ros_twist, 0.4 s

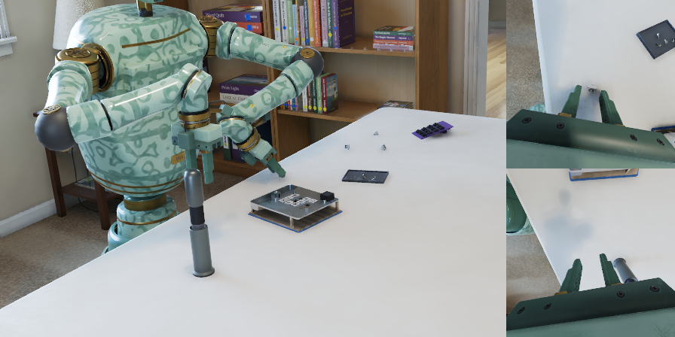R 451 -237 923, -1 0 -100, 100 -2 -1, 33. L 358 174 784, 25 55 -80, 91 -41 0, 34. Base. Camera 1481 -1357 1476, -58 74 -34, 80 59 -8

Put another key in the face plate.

right_twist: {linear: {x: 0.000, y: 0.000, z: 0.000}, angular: {x: 0.00, y: 0.00, z: 0.00}}
right_gripper: {position: 0.033}
left_twist: {linear: {x: 0.003, y: 0.003, z: -0.018}, angular: {x: 0.00, y: 0.00, z: 0.06}}
left_gripper: {position: 0.034}
cmd_vel: {linear: {x: 0.000, y: 0.000}, angular: {z: 0.000}}
